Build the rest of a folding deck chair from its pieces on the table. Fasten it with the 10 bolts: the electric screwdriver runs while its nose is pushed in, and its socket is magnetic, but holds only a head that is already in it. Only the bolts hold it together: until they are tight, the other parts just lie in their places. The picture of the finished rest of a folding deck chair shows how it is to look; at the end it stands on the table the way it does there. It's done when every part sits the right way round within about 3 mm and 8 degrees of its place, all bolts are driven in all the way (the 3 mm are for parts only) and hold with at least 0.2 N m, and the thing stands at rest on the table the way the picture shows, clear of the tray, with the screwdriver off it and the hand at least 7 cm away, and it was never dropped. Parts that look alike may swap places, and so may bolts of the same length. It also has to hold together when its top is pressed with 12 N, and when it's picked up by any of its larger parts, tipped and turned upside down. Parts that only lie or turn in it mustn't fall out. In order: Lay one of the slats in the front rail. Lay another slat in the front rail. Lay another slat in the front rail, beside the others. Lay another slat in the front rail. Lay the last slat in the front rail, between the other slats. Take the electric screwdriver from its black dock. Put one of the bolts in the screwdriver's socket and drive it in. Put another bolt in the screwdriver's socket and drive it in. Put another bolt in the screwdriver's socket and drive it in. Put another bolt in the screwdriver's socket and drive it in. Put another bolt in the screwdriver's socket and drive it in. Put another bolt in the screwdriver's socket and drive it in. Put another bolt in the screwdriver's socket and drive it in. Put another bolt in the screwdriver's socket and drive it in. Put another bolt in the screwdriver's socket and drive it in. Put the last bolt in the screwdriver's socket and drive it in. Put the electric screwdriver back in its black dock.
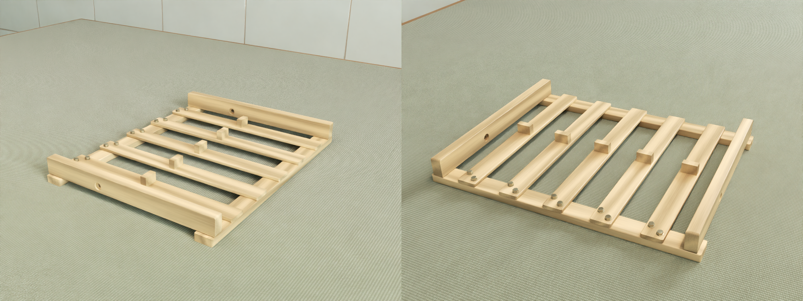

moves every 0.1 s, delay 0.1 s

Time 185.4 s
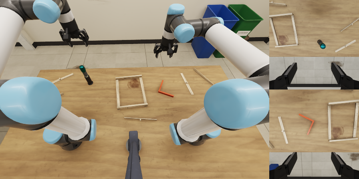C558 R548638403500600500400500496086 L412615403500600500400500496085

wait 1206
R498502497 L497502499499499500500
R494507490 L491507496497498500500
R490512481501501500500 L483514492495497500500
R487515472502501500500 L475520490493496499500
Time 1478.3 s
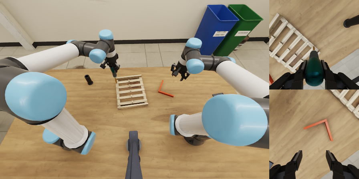C558 R578670385500600500427500568063 L458667400500600500421500561037

hold
L500505499
hold
hold
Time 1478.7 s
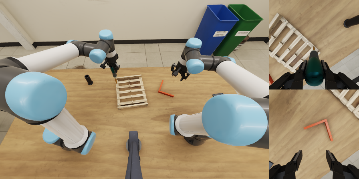C558 R578670385500600500427500568063 L458667400499600500421499561037

hold
hold
hold
hold
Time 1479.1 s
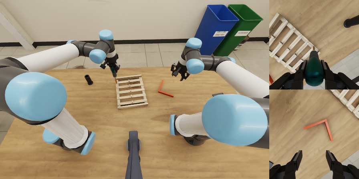C558 R578670385500600500427500568063 L458667400500600500420499560037

hold
hold
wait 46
L500504500
L501502501499500501500
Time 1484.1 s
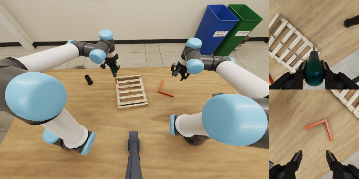C558 R578670385500600500427500568063 L458667400500600500421499561037

L503499502497500502500
L506499505496500503500
L508501508494501505500
L509501511492501506500
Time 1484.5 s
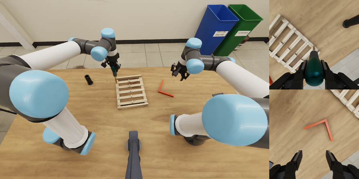C558 R578670385500600500427500568063 L460667401496600497421499561037

L509502513491500506500
L510503514492500506500
L510504514492500506500
L510504513492500506500
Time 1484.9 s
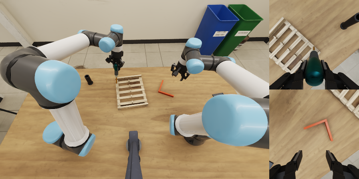C558 R578670385500600500427500568063 L464667407485597482421499562037

L509504512493500506500
L507502509495500504500
L504498506497500502500
L503491503499500501500
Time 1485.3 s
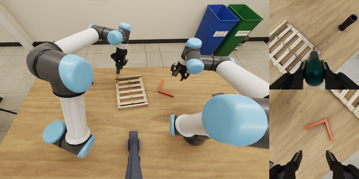C558 R578670385500600500427500568063 L467669411477593472421499562037

R500500500 L502484502
L497477500501500499500
L489472496503500498500
L477466490507500495500
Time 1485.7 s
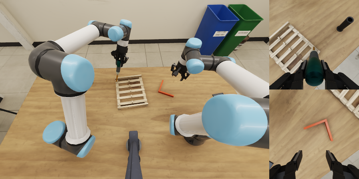C558 R578670385500600500427500568063 L467663412477593472421499562037

L465462484511500492500
L455461483513498490500
L448461484513496490500
L445468487511493492500
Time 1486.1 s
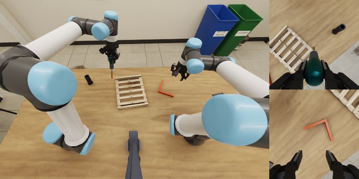C558 R578670385500600500427500568063 L453648406488598486420499561037

L444478491508489495500
L444487494505484497500
L444490497503481499500
L448493499501481500500
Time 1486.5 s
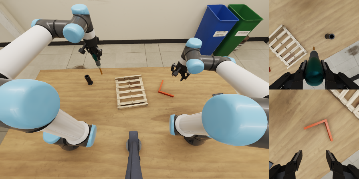C558 R578670385500600500427500568063 L429638402499600499412500547037

L451494500500480501500
L458495501500482501500
L464497502499485501500
L472501502499488501500
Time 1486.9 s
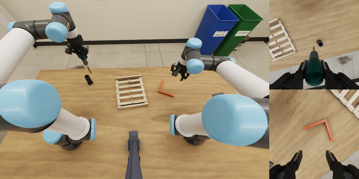C558 R578670385500600500427500568063 L408635401500600500402500520037

L480505501500491501500
L488509500500495501500
L495511499500498500500
L499508500
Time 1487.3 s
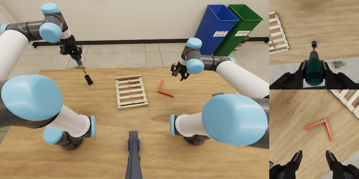C558 R578670385500600500427500568063 L399637402499600499400500506037

hold
L500499500
hold
hold
hold
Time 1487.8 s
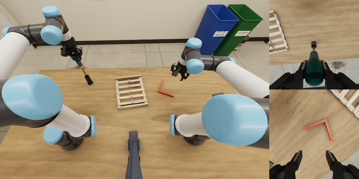C558 R578670385500600500427500568063 L398640402500600500400500506037

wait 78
L500500500
L500504501
L500507501
L500508502
L501508502
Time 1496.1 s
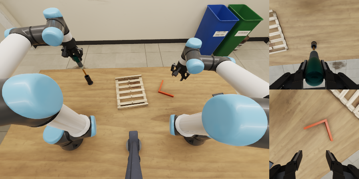C558 R578670385500600500427500568063 L398642402500600499400500506037

L500509500
L499509500
L499509500
L500510500
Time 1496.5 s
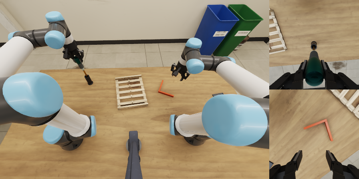C558 R578670385500600500427500568063 L398646402500600500400500506037

L501511500
L501513500
L500517499
L499521499
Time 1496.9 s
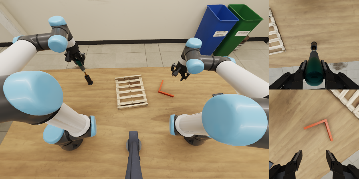C558 R578670385500600500427500568063 L398652402500600500400500506037

L500523500
L501522500
L501518500
L500512500
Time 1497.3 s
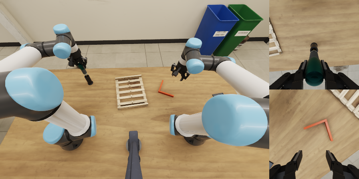C558 R578670385500600500427500568063 L398663402500600499400500506037

hold
hold
L500499500
hold
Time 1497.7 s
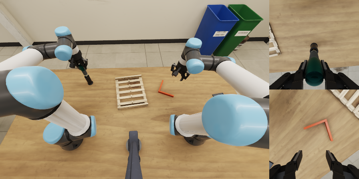C558 R578670385500600500427500568063 L398665402500600500400500506037

hold
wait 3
L499501500
L499503500
L500504500
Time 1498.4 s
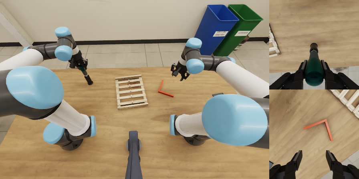C558 R578670385500600500427500568063 L398665402500600500400500506037

L500504500
L500504499
L500503499
L500502500
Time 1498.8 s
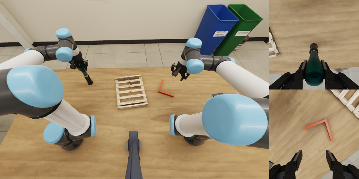C558 R578670385500600500427500568063 L398667402500600499400500506037

L500502500
L501502500
L501502501
L501503501
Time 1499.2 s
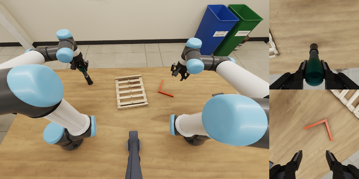C558 R578670385500600500427500568063 L398668402499600499400499505037

L500504500
L500499500500500500500
hold
hold
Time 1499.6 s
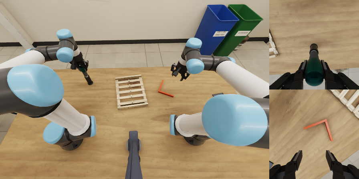C558 R578670385500600500427500568063 L398668402499600499400499505037

hold
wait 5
L500500500501500500526
hold
hold
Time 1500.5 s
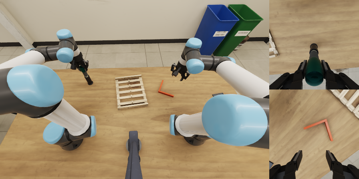C558 R578670385500600500427500568063 L398668402499600500400499506054

hold
hold
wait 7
L500497500
L500490500
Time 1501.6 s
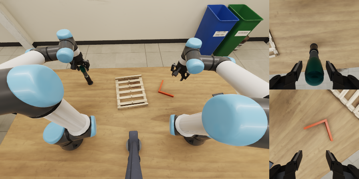C558 R578670385500600500427500568063 L398668402499600500400499505063

L500481500
L500475500
L500473500
L500473500
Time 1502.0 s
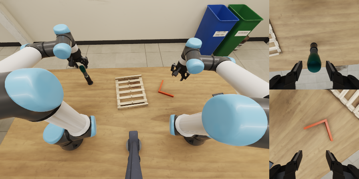C558 R578670385500600500427500568063 L398658402499600500400499506063

L500476500
L500481500
L500487500
hold
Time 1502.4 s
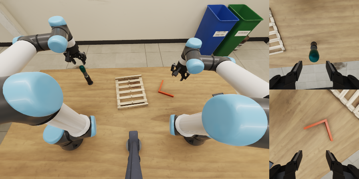C558 R578670385500600500427500568063 L398650402499600500400499505063

hold
hold
L500500500
hold
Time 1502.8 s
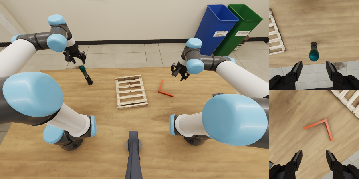C558 R578670385500600500427500568063 L398649402499600500400499505063

hold
hold
hold
hold
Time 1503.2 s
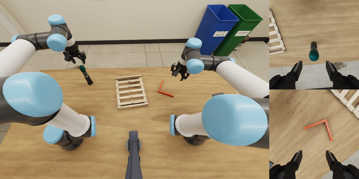C558 R578670385500600500427500568063 L398649402499600500400499505063

hold
hold
hold
hold
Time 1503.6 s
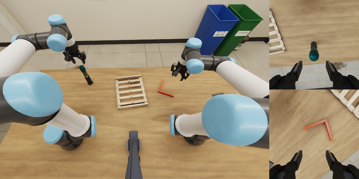C558 R578670385500600500427500568063 L398649402499600500400499505063

done
